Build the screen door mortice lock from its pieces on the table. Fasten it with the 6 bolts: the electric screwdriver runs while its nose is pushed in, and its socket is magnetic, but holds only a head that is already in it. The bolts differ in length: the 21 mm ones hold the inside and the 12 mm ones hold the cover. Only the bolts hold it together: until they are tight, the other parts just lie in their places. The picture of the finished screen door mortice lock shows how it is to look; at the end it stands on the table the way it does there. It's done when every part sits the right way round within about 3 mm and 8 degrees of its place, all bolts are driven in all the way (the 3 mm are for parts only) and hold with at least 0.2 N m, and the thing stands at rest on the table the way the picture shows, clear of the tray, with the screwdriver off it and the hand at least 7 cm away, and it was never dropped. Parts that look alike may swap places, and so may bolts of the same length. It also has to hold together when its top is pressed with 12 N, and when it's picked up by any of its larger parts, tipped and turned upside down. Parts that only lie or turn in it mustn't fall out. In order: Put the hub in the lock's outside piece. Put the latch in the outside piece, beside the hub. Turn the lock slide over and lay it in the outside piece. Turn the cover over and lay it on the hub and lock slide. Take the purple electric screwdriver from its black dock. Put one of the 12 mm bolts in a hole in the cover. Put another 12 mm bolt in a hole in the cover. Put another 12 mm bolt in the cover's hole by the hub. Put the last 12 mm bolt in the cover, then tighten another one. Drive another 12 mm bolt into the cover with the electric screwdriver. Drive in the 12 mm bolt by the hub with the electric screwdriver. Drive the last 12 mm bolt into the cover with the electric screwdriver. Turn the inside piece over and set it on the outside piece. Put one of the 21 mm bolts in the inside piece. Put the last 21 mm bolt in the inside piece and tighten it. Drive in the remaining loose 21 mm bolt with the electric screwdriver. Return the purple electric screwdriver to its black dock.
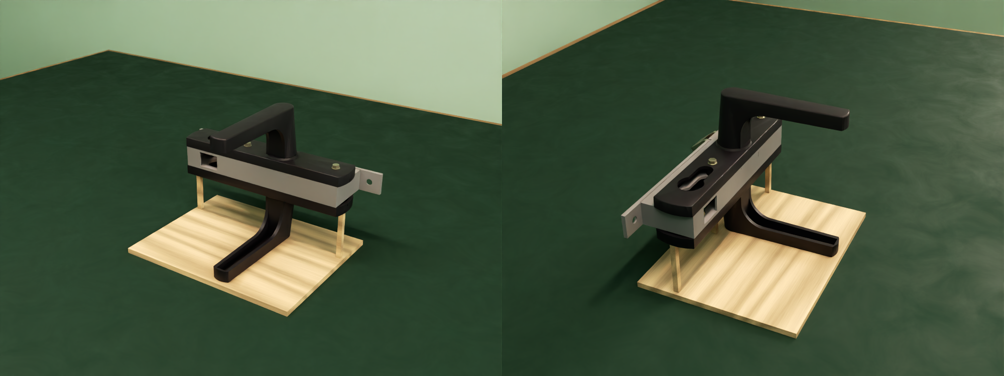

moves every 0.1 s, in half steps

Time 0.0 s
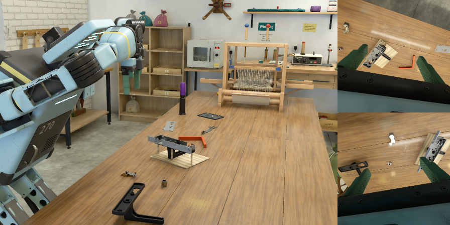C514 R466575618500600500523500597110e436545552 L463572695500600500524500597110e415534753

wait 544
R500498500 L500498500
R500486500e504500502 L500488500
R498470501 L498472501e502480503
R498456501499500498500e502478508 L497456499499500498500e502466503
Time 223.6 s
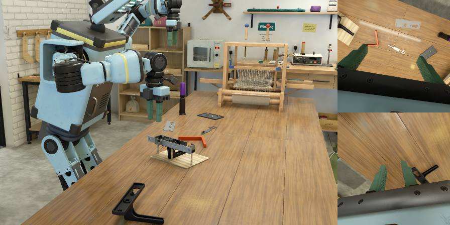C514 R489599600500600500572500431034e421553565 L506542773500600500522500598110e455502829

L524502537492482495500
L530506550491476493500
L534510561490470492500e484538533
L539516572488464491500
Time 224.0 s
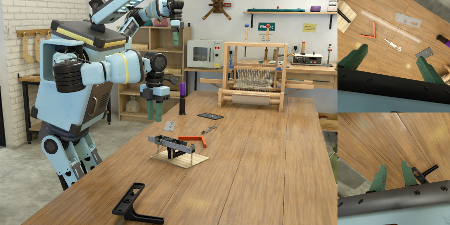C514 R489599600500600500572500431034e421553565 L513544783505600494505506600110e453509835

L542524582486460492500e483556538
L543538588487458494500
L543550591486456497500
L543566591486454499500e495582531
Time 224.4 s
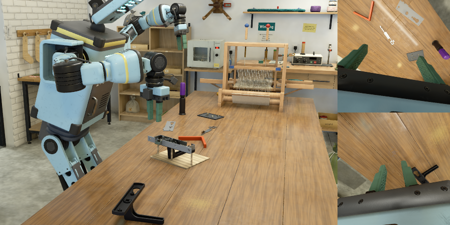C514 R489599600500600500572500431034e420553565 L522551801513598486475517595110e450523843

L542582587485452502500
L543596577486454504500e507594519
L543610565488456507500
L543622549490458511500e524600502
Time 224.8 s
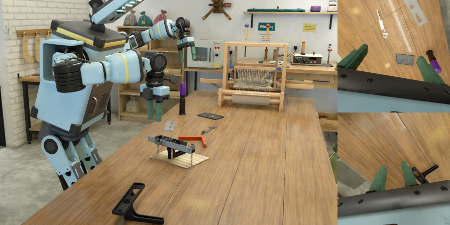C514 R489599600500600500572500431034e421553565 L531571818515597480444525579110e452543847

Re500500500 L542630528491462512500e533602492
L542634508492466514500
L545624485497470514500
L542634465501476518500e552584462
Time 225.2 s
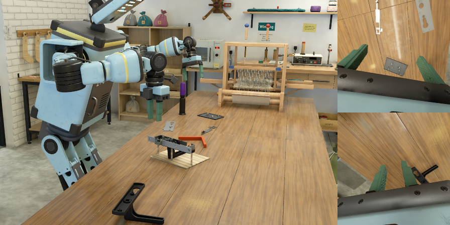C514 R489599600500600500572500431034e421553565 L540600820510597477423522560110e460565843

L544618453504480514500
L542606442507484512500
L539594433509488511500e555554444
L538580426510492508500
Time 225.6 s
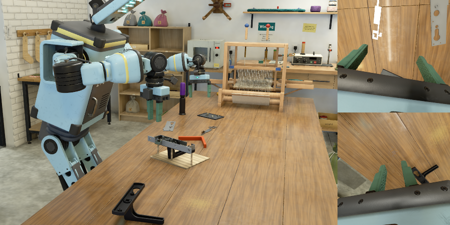C514 R489599600500600500572500431034e421553565 L549623808502598482415511551110e472579832

L535566426513494506500
L533554427514496503500e548526444
L530540433513498502500
L526530442512500500500
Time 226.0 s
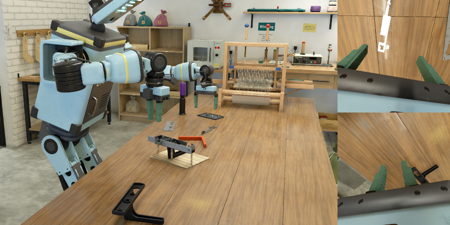C514 R489599600500600500572500431034e421553565 L556635793499600491413503549110e483585820

L521524450512502500500
L519514458511502498500e525502469
L514510468508500498500
L509506480
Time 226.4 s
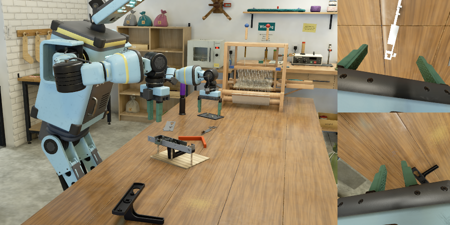C514 R489599600500600500572500431034e421553565 L560639784499600499413500549110e488586812

L504502491502500499500
hold
hold
L500500500
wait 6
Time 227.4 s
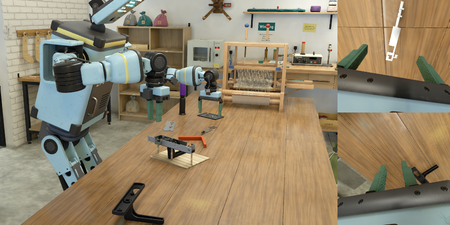C514 R489599600500600500572500431034e421553565 L560639782500600500413500549110e489587811

L500500500500500500460
L500508500500500500460
L500516500500500500460
L500524500500500500469
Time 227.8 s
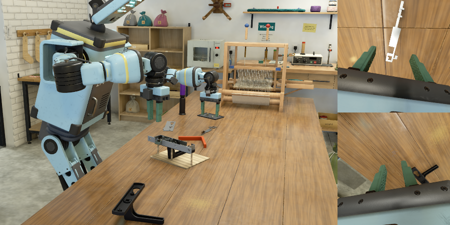C514 R489599600500600500572500431034e421553565 L560642782500600500413500549069e489587811

L502526499
L502522499
L500518500
L500512500
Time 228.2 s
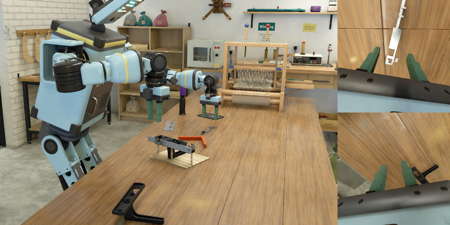C514 R489599600500600500572500431034e421553565 L560646782500600500413500549060e488589810

L499508498
hold
hold
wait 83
L500502500500500500476
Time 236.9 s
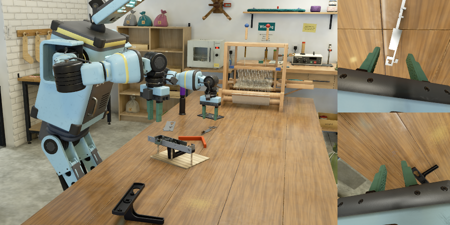C514 R489599600500600500572500431034e421553565 L560647782500600500413500549060e488589810

L500510500
L500518500
L499530503
L499540503500502500500
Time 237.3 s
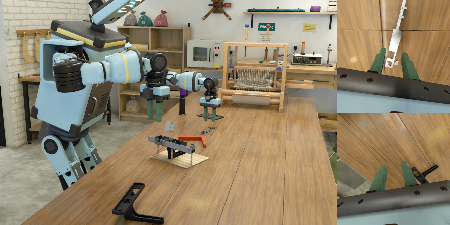C514 R489599600500600500572500431034e421553565 L560650782500600500413500549036e488590809

L501546502
L501546502
L500540500
L500530500
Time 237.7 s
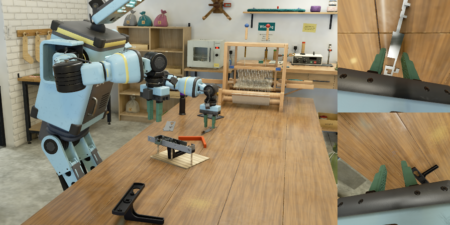C514 R489599600500600500572500431034e421553565 L560660782499600500413500550036e488593806

L500518500
L498510501
L500504500
hold
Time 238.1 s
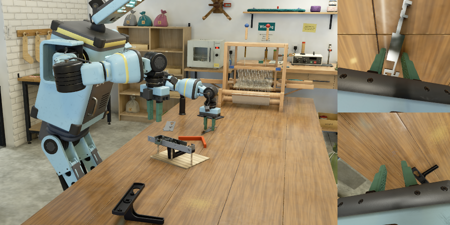C514 R489599600500600500572500431034e421553565 L560663783500600500413500550036e488594805

hold
hold
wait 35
L498502501501502502500
hold
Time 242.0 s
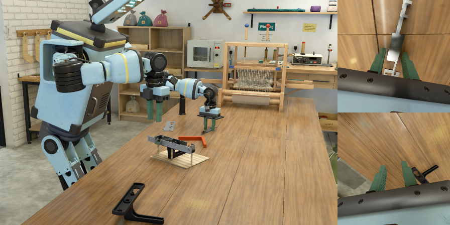C514 R489599600500600500572500431034e421553565 L560663783499600500414499551036e488594805

L499504498
L500506500
L500500500
hold
hold
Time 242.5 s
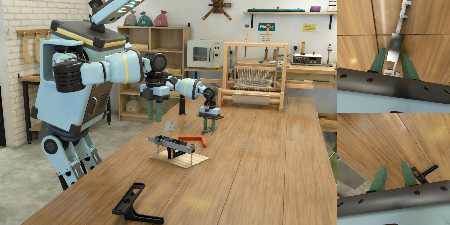C514 R489599600500600500572500431034e421553565 L560663783499600500414499551035e488594805

hold
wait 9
L499500498500500500465
hold
hold
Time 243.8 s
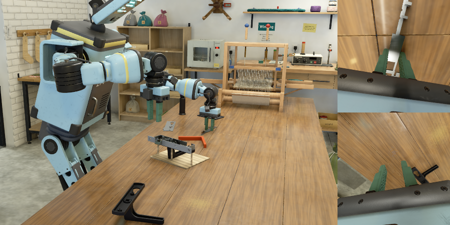C514 R489599600500600500572500431034e421553565 L560663782499600500414499551024e488594805

hold
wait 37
R502500503502498499505 L500498500
R505500516506494494500 L500492500
R511502533510486489497 L500482500
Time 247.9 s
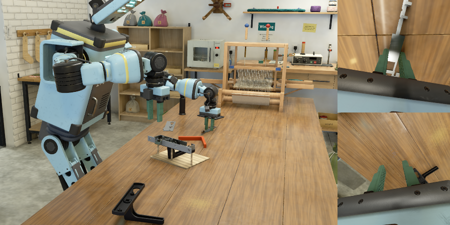C514 R490599601502600502574500432039e420553565 L560662782499600500414499551024e488594805

R516502551517478485500 L496468498497498499500
R522504568523470477500 L486454492496492500500
R527502584528464469500 L474444483491484505500
R530502594530460464500 L461436470486478508500
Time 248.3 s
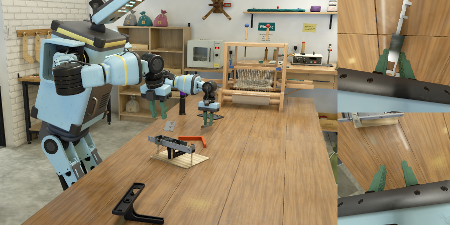C514 R494600615516597519586496449036e420556565 L557653780498600497411500546024e486591810

R533502599530458461500 L450436455479468512500
R533502599527460459500e504520502 L441440444474460515500
R533500599524462455500 L439440436470454520500
R532498597524464451500 L440442431469452526500
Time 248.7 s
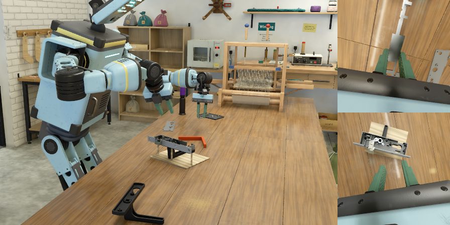C514 R501600636533583545594476474036e421560566 L546640769492597478402496520024e481591816

R531498595523466449500 L442446425469450530500
R531498595519468447500 L444448422470450532500
R532496597518472445500 L450450420472452535500e485526495
R529494592518476445500e527542521 L455452420471454538500
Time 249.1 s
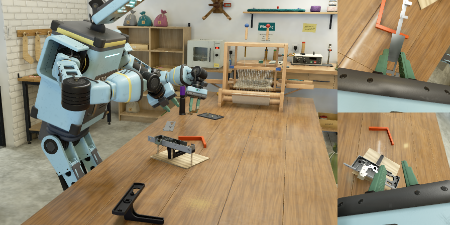C514 R508599657548559565582444489036e425569569 L534628753483587454404474487024e478595817

R524494579515480451500 L459456420473456541500
R521494562510484459500 L463456422475460543500
R514498543507490473500 L465462421474462546500
R507498524504496484500 L469464421476464549500
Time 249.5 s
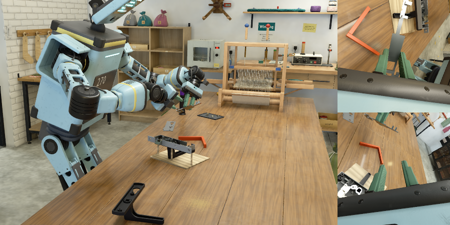C514 R513598671554538575564423493036e430577573 L525619736475570432425442468024e476600814

R503498512504498491500 L473466420477466551500
R501500506 L478470420480468552500
L482472420481472553500
L484476419480476556500
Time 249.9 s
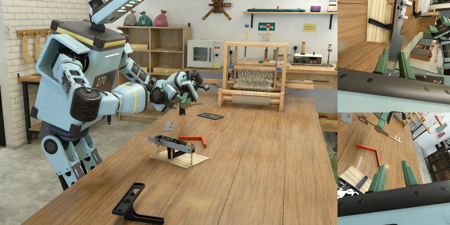C514 R513598673555534576561421492036e431578574 L520612719470547417462414465024e475607807

L489480418478480557500e493540446
R500500500499500498500 L492482421479482559500
L497484420482486560500
R500500500500500500500 L503488419482490560500
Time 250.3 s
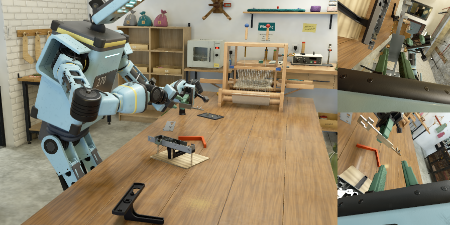C514 R513598673555534576560420493036e431578574 L518608702467520408507403476024e474615795

L507494419482492560500
L511498421483496557500
L515502428484498551500
L515504442487500540500
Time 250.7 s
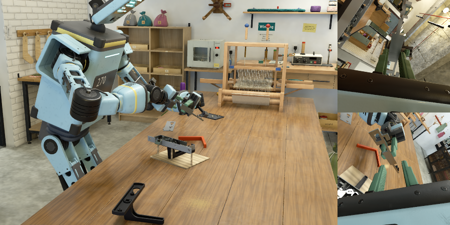C514 R513598673555535576560421492036e431578574 L521608685466494406548413489024e475619779

L512504462491500528500
L510504478496500516500
L506502490498500508500
L504500495
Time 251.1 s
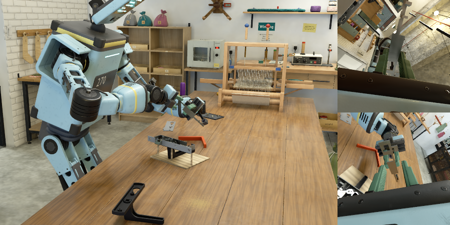C514 R513598673555534576560421492036e431578574 L523609679468485407560420492024e476619772

L501500497
hold
hold
hold
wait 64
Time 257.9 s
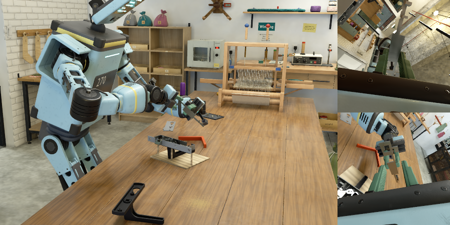C514 R513598673555534576560421492036e431578574 L523609679468485407560421492024e476619772

R500500500500500500476
R502502503
R507504508500498500500
R511506514
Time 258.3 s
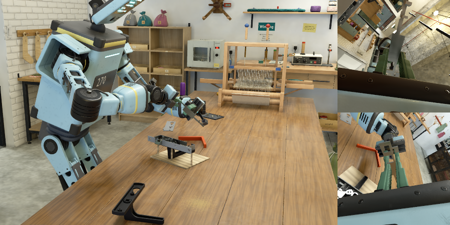C514 R514599673554534576560421493012e432579574 L523609679468485407560421492024e476619772

R514506520499498503500
R516510523499498503500
R517510525
R515510521
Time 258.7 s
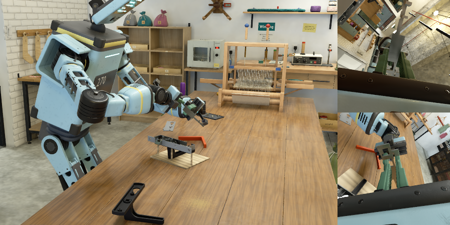C514 R517601678553535577561421494012e437581578 L523609679468485407560421492024e476619772

R512506516
R507504512
R504504507
R502502503
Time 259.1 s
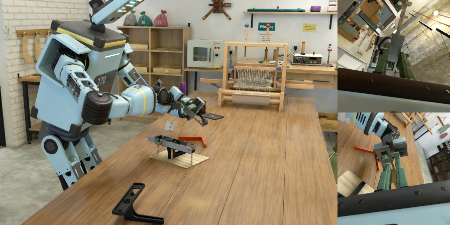C514 R519602681553535577561421494012e439583580 L523609679468485407560421492024e476619772

hold
hold
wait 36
R500500500500498500500
R500500500501498502489
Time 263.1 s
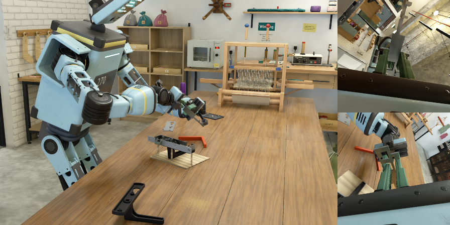C514 R519602681552535577562421494012e439583580 L523609679468485407560421492024e476619772

hold
hold
hold
hold
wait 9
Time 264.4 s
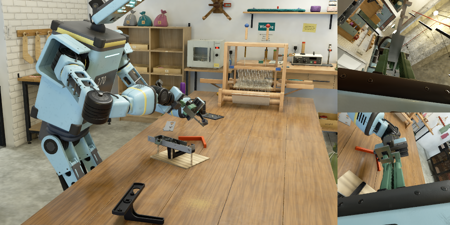C514 R519602681552536578562422494003e439582580 L523609679468485407560421492024e476619772

L500502500500500500515
L500502500500500500512
hold
hold
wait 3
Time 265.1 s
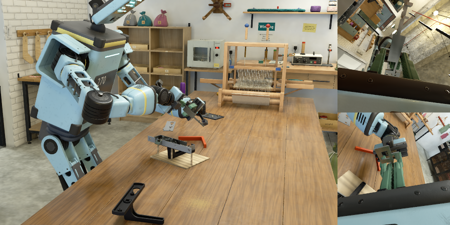C514 R519602681552535578562422494003e439582580 L523609679468485407560421492036e476619772

hold
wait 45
L501500502
L501500506
L505502516
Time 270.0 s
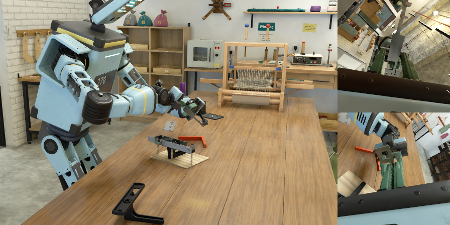C514 R519602681552535578562422494003e439582580 L523609679468485407560421492036e476619772

L510504529
R500500500497500499500 L516506542501498497500e499500517
R507496496491500501500 L520506553504494491500
R517490490484500500500 L521506559507492484500
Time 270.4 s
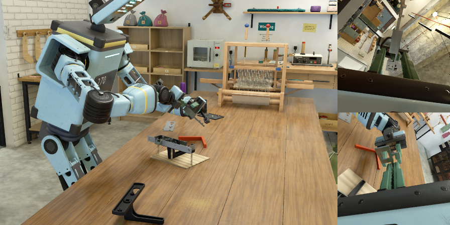C514 R520601680552539576562422497003e440582580 L527610689470488405557418493036e475619776

R525486483472502500500 L525500565512486474500
R529488478462502502500e536452506 L526498564518482464500
R529492474450502502500 L525494562523480453500
R522498471442500504500 L526490559528480449500
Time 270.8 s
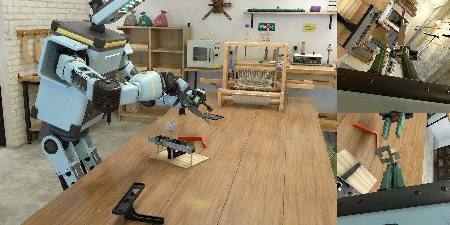C514 R526599675552561560563425521003e447572582 L532609703483509402532407486036e474616790

R509510472439498506500 L526488559530480445500
R494522474438496509500 L526488559533482446500
R475536478439494511500 L526488559535486446500e497468558
R463546480440494513500 L527488561536490448500
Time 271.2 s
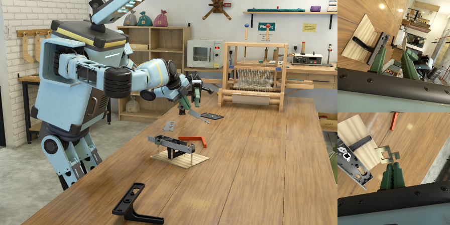C514 R523605670545585528566447553003e457562588 L538607715504536407496407464036e474610805

R449556484442492516500e538470540 L527488561540494450500
R439562487446492518500 L526488564543496451500
R432566492452492517500 L525486565544498453500
R427572495456492517500 L524486563548500455500
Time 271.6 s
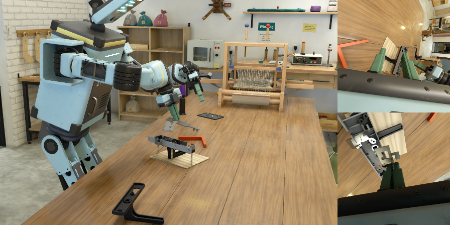C514 R510619667534594495567480571003e464558597 L544604729524559423467430437036e474600816

R433562498465494516500 L525484565549504457500
R444550501475496513500 L526484566551506460500
R459536501482498509500 L527486568553508464500
R475522501490498506500 L524486567557508466500
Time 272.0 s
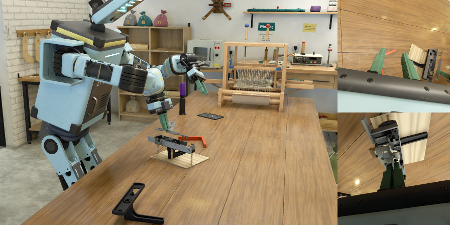C514 R500628667527594480566497575003e469562604 L549601742538573444450465421036e476589823

R487512501495498503500 L524484567559510470500
R493506500 L523484566559510474500
L520484560551510481500
L516484551544508483500
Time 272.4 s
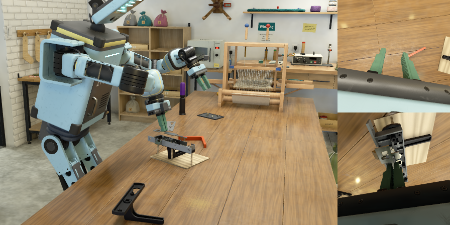C514 R498630667526594478566500575003e469562605 L554597757552582476441515421036e479581825

L512490535531506489500
L506494522518504494500
R500500500 L504496514511502498500
L502498508508500498500
